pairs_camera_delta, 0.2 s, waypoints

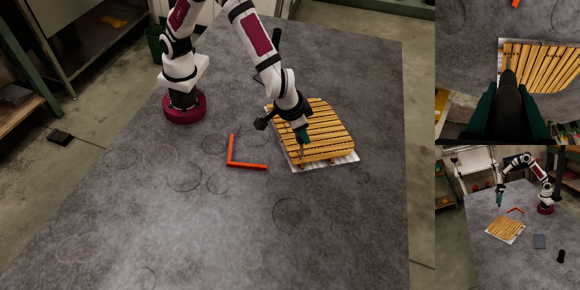R 239 -31 732, 46 39 80, -22 -82 52, 34. Camera 745, 0 -61 -79

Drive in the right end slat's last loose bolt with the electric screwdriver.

position x=+16 y=-9 z=-2 rotation rx=-3.3 ry=-5.2 rz=+4.0 grip=-10
